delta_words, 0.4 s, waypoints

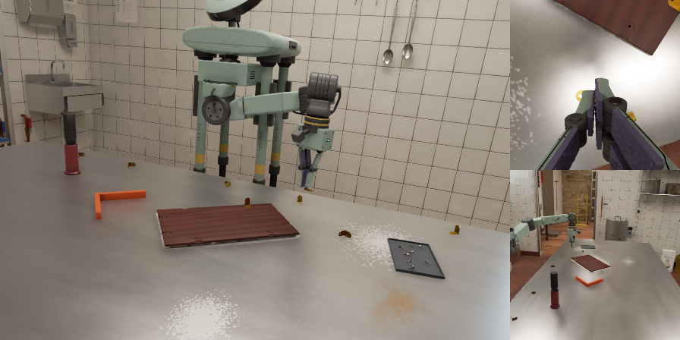R 162 304 949, -4 100 -2, -72 -2 70, 0. Base. Camera 403, 2 29 96, 100 -8 0

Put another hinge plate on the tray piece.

R left 164 down 2 near 20 tipnear 2 cw 14 tipleft 4 open 1 B500500500
